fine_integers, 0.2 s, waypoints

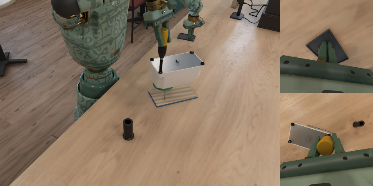R 523 -198 343, 35 -8 -94, -21 -98 0, 32. L 414 493 15, 0 0 -100, -65 -76 0, 3. Base. Camera 834 -935 786, -37 65 -66, 87 50 1
52289,-19785,34339,30333,-3260,5543,3183,41442,49287,1500,-29446,10945,9,254,0,0,0

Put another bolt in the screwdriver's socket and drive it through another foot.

52349,-19798,33972,30365,-3293,5458,2184,41490,49217,1351,-29464,10957,19,24,2,-23,0
